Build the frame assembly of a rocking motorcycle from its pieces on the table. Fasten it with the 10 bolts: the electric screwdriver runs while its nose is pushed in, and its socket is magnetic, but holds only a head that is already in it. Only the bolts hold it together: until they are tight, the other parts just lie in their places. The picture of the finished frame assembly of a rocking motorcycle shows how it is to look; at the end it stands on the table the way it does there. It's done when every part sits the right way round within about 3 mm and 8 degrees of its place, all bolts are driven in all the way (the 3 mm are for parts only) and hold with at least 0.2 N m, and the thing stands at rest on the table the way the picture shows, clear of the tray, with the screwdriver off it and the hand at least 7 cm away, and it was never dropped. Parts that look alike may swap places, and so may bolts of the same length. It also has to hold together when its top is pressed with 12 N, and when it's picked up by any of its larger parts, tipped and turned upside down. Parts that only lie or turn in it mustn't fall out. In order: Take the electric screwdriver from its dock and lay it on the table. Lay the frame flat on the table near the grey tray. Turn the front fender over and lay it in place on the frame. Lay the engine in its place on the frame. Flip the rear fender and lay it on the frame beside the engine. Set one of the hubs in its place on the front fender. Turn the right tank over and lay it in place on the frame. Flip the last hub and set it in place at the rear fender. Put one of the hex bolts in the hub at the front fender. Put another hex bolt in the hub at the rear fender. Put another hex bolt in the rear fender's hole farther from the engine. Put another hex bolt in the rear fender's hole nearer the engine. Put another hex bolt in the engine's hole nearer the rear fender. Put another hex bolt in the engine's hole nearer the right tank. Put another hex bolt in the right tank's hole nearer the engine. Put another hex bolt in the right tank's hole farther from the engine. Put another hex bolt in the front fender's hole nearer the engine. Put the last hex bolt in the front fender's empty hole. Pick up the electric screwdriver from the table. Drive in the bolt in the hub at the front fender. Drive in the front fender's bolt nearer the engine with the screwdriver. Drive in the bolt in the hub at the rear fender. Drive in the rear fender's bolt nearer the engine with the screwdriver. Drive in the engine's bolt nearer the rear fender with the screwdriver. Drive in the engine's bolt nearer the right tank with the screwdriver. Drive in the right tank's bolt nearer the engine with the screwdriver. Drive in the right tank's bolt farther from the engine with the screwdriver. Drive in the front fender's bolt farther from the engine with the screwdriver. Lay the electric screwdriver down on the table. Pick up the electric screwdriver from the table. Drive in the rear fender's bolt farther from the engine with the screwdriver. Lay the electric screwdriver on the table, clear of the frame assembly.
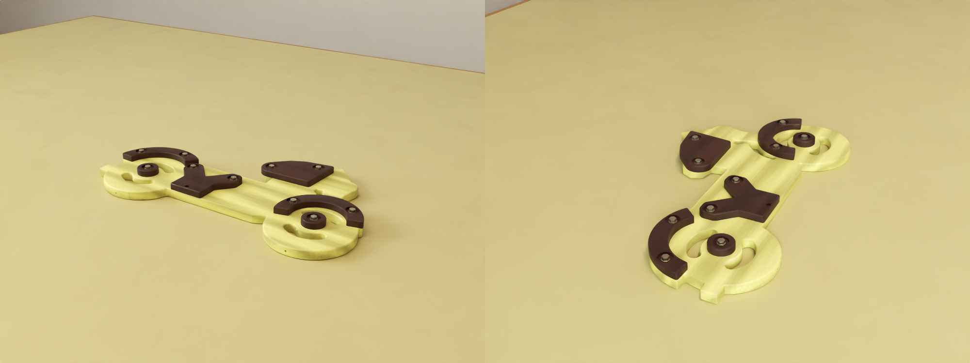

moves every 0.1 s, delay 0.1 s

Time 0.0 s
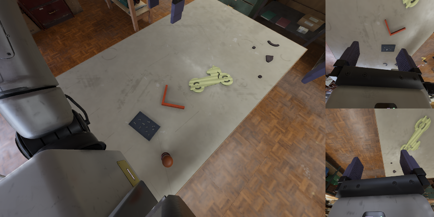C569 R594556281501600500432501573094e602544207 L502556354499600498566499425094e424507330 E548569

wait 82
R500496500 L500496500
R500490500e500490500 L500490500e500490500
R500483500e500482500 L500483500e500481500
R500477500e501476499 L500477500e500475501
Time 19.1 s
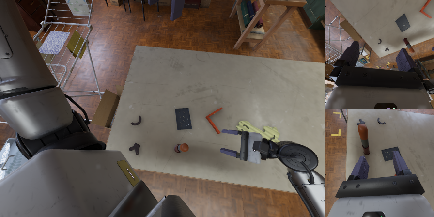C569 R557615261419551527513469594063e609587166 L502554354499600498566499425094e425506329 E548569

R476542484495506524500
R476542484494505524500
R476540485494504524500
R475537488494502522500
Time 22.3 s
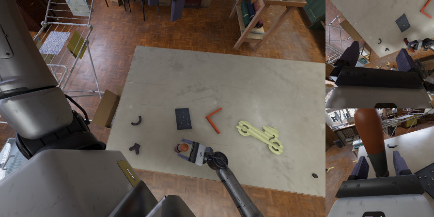C569 R522646256406501533533499594063e591624164 L502554354499600498566499425094e425506329 E548569

R500500500500500500460
R500500500500500500460
R500500500500500500460
R500500500500500500460
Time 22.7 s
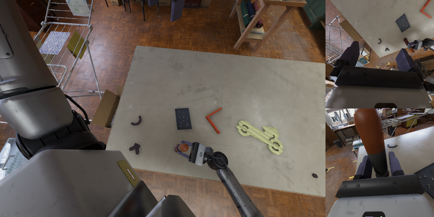C569 R522646256406501533533499594040e591624164 L502554354499600498566499425094e425506329 E548569

hold
hold
hold
hold
hold
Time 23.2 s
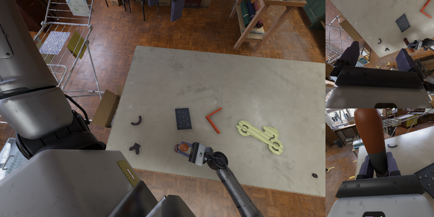C569 R522646256406501533533499594035e591624164 L502554354499600498566499425094e425506329 E548569

hold
hold
hold
hold
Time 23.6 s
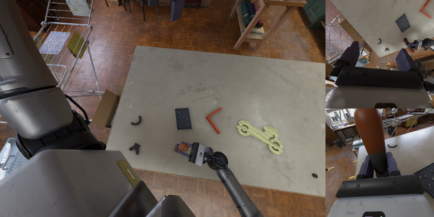C569 R522646256406501533533499594035e591624164 L502554354499600498566499425094e425506329 E548569

hold
hold
hold
hold
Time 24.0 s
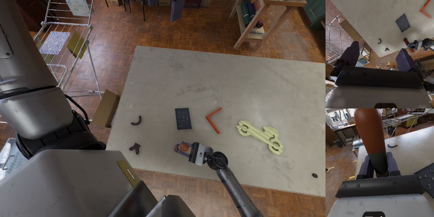C569 R522646256406501533533499594035e591624164 L502554354499600498566499425094e425506329 E548569

hold
hold
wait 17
R500496500
R500492500
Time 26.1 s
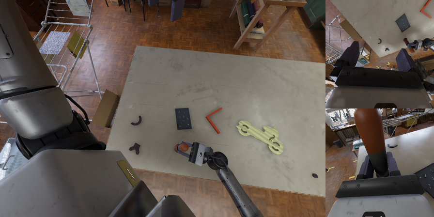C569 R522646256406501533533499594035e592624164 L502554354499600498566499425094e425506329 E548569

R501487500
R501482500
R500475500
R500469500e511484500
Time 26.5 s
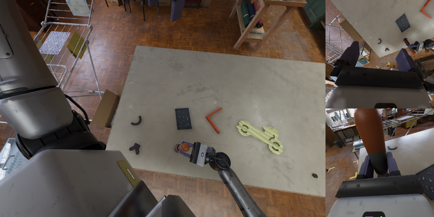C569 R522640256406501533533499594035e593622164 L502554354499600498566499425094e425506329 E548569

R500465499
R501464499
R501464499
R500463500500500500500
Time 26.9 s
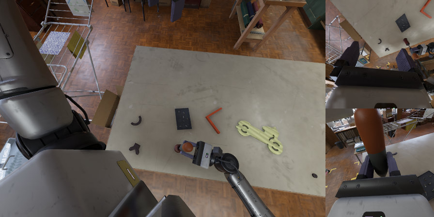C569 R522625256406501533533499594035e597616164 L502555354499600498566499425094e425506329 E548569

R511480498499500492500
R528505495496500482500
R540524493494500475500e518458492
R543531493494499472500
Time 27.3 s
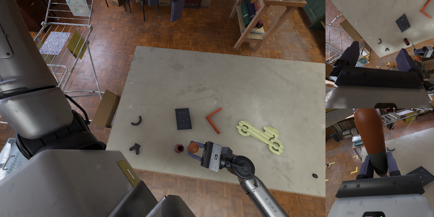C569 R529622254407519533533497594035e603605163 L502554354499600498566499425094e425506329 E548569

R544533493494498471500
R544532493493498471500
R545532492493497471500
R546533492493497471500
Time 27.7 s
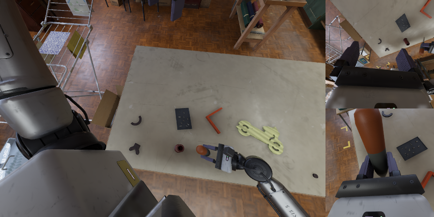C569 R550637251426562526527492596035e609588161 L502554354499600498566499425094e425506329 E548569

R547534492492497471500
R545534492492497471500e504484510
R545532492492497472500
R546529493492496472500
